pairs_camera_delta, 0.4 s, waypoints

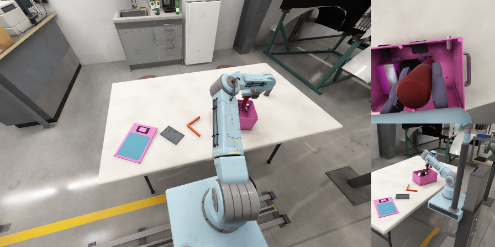R 432 -183 934, 0 23 97, 100 3 -1, 34. Base. Camera 1567, 0 -63 -78

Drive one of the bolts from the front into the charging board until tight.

position x=-1 y=+2 z=+4 rotation rx=+0.0 ry=-0.3 rz=+0.3 grip=-34
